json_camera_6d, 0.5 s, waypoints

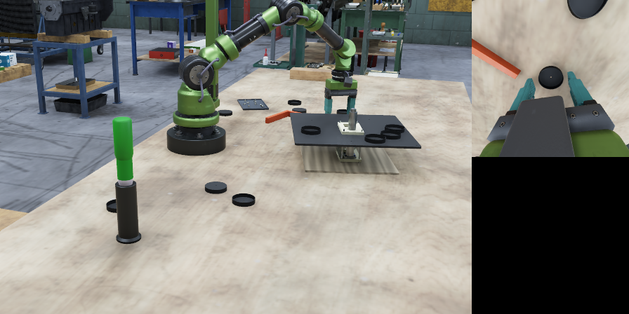R 345 -138 1847, -2 94 33, 97 -6 22, 68. Camera 504, 1 -94 -33
{"arm": {"position": [0.345, -0.138, 1.847], "rotation": [-0.222, -0.326, 0.919, 0.975, -0.057, 0.215], "gripper": 0.068}}

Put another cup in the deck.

{"arm": {"position": [0.344, -0.126, 1.851], "rotation": [-0.207, -0.326, 0.922, 0.978, -0.053, 0.200], "gripper": 0.068}}
